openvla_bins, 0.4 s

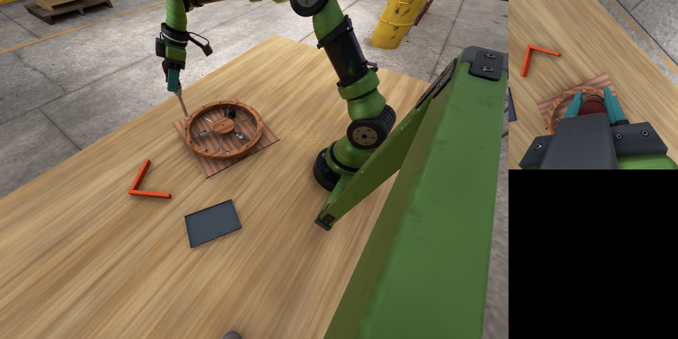R -265 -276 582, -39 61 69, -34 -79 51, 39. Camera 534, 0 -55 -83

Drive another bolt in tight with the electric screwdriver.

125 154 109 128 128 128 80
